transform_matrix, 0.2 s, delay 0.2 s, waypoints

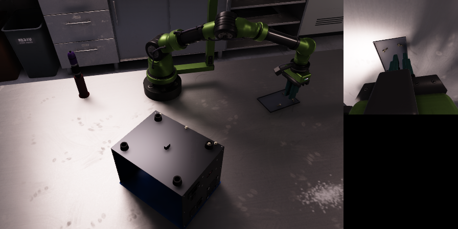R 184 505 808, 0 -1 -100, 96 30 0, 14. Camera 1039 -63 1587, -72 7 -69, 13 99 -4
matrix: -0.296 0.955 0.002 0.184 0.955 0.296 -0.010 0.505 -0.010 -0.001 -1.000 0.808; gripper: 0.014

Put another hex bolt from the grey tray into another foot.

matrix: -0.296 0.955 0.002 0.185 0.955 0.296 -0.002 0.506 -0.003 0.001 -1.000 0.804
